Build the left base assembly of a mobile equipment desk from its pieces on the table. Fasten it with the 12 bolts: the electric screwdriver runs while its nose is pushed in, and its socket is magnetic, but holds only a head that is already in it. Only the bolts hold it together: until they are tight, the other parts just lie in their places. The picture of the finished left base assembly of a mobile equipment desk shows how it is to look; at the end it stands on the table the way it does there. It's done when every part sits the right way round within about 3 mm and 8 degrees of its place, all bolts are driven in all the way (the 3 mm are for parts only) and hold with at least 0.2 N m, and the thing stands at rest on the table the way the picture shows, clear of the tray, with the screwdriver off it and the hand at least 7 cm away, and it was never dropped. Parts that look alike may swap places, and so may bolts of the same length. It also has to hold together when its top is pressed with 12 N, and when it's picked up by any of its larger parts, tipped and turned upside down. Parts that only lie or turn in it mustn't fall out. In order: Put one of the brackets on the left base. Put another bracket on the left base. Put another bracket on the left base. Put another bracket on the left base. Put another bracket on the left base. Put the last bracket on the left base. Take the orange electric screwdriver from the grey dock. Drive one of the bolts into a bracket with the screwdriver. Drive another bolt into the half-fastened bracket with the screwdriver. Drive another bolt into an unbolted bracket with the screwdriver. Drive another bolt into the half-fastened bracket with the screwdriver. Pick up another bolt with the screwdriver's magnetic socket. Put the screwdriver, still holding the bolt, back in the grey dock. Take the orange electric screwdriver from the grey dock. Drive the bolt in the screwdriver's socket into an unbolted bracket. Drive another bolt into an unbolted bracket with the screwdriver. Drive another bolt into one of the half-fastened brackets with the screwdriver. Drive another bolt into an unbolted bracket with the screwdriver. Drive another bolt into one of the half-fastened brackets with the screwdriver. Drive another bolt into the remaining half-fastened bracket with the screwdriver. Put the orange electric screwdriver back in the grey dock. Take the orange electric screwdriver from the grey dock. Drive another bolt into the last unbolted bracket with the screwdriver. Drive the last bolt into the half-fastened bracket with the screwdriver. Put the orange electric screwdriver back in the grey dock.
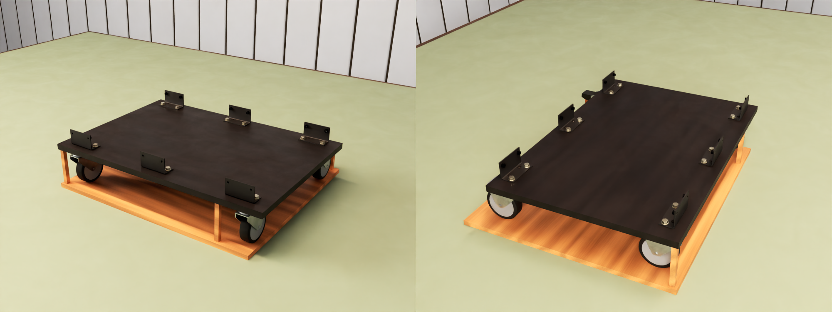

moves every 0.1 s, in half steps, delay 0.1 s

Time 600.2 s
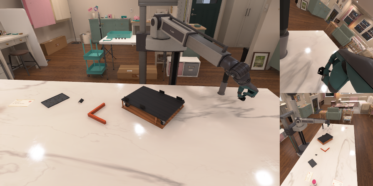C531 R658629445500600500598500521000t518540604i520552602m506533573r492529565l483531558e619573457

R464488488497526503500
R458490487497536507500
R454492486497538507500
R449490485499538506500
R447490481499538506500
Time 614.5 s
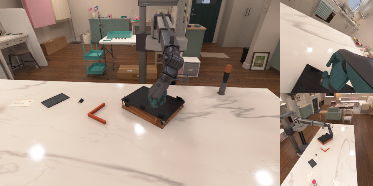C531 R523612403504599511423510436002t517533604i518563604m506536587r491531578l482532570e540557443

hold
hold
hold
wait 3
B499495500
B497485500
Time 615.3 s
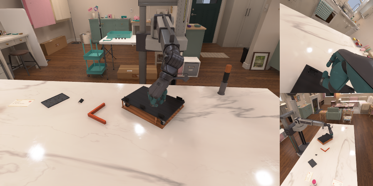C531 R523611403504599511423510436002t517533604i518563604m506536587r491531578l482532570e540555443

B495474501
B493465501
B491456501
B490450501
B489444501
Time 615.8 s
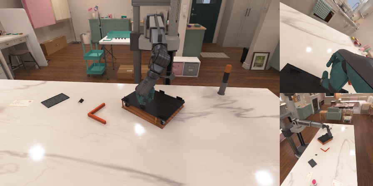C531 R503611409504599511424510436002t517533604i518563604m506536587r491531578l482532570e520555449

B488440501
B487438501
B487439501
B488441501
B489445501
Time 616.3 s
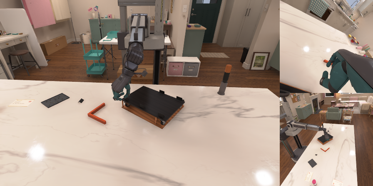C531 R474611418504599511424510436002t517533604i518563604m506536587r491531578l482532570e495555457

B490451501
B492458501
B494468501
B495478501
B497488500
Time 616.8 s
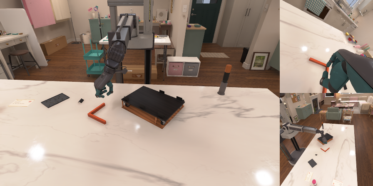C531 R453611424504599511424510436002t517533604i518563604m506536587r491531578l482532570e471555464

hold
hold
hold
hold
hold
